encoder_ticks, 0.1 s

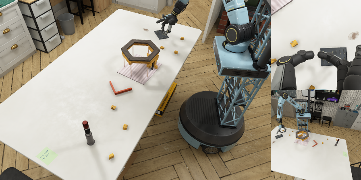R joints 58 39 11 117 52 22 -30, 550 -409 102, 42 12 -90, 35 -94 4, 9, tips 0 -17 158, 30 124 157, 0 15 160, -30 124 158. Torso joints 505. Base. Camera 581 1306 1154, 9 -67 -73, -99 -13 0
2713,2489,2168,3376,2638,2298,1707,9,0,-17,158,30,124,157,0,15,160,-30,124,158,505,0,0,2048

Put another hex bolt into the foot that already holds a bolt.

2609,2480,2075,3350,2525,2299,1906,8,0,-17,158,30,124,158,0,14,160,-30,124,157,505,0,0,2048
